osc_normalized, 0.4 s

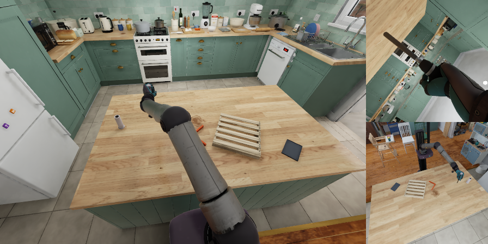R 874 215 286, 77 -63 -9, 62 78 -8, 0, tips 35 63 103, 20 38 67, 6 37 68, -9 33 63, -21 31 61. Base. Camera 25 146 808, 70 -9 -71, -13 -99 0

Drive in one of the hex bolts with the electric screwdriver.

[0.001, -0.002, -0.001, 0.000, 0.000, 0.000, 1.00, 0.000, 0.000, 0.000, 0.000, 0.000, 0.000, 0.000, 0.000, 0.000, 0.000, 0.000, 0.000, 0.000, 0.000, 0.000, 0.006, -0.761, 0.002]
